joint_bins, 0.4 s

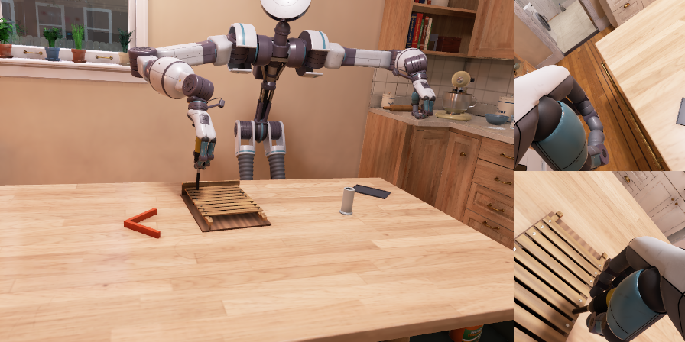R joints 84 69 -72 97 61 -59 21, 731 -483 160, -12 -18 -98, 98 15 -14, 20, tips 22 40 152, 33 80 154, 9 80 154. L joints 90 91 -70 121 69 -57 36, 598 481 305, 0 0 -100, -100 0 0, 0, tips 24 -50 133, 28 -64 135, 9 -54 88. Torso joints 490. Base. Camera 2050 -702 539, -91 30 -29, 29 96 8

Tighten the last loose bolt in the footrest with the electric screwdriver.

127 126 129 123 133 125 134 11 128 128 128 128 128 128 128 128 128 128 128 128 128 128 128 128 0 128 128 128 128 128 128 128 128 128 128 128 128 128
